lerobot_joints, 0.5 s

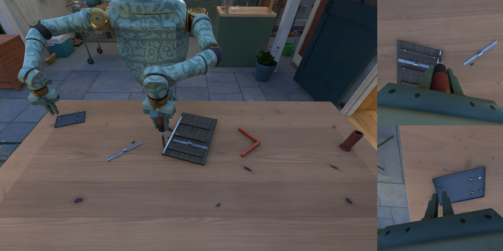R joints 25 84 -41 100 -123 79 153, 371 -507 59, 0 1 -100, -33 95 1, 11. L joints 88 15 -80 65 115 -113 -109, 587 94 173, 0 0 -100, -27 -96 0, 32. Torso joints 308. Base. Camera 1119 200 690, -72 0 -69, -1 100 1
{"right_j1.pos": 25.3, "right_j2.pos": 83.8, "right_j3.pos": -41.4, "right_j4.pos": 99.9, "right_j5.pos": -122.9, "right_j6.pos": 79.4, "right_j7.pos": 153.4, "right_grip.pos": 10, "left_j1.pos": 87.8, "left_j2.pos": 14.9, "left_j3.pos": -79.8, "left_j4.pos": 65.2, "left_j5.pos": 114.7, "left_j6.pos": -112.8, "left_j7.pos": -109.3, "left_grip.pos": 29, "t1.pos": 308.2, "forward.pos": 0.0, "left.pos": 0.0, "turn_left.pos": 0.0}

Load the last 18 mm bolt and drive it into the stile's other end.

{"right_j1.pos": 25.4, "right_j2.pos": 83.7, "right_j3.pos": -41.4, "right_j4.pos": 99.9, "right_j5.pos": -123.0, "right_j6.pos": 79.5, "right_j7.pos": 153.3, "right_grip.pos": 9, "left_j1.pos": 87.4, "left_j2.pos": 14.8, "left_j3.pos": -79.8, "left_j4.pos": 64.8, "left_j5.pos": 114.1, "left_j6.pos": -112.5, "left_j7.pos": -109.9, "left_grip.pos": 20, "t1.pos": 308.2, "forward.pos": 0.0, "left.pos": 0.0, "turn_left.pos": 0.0}
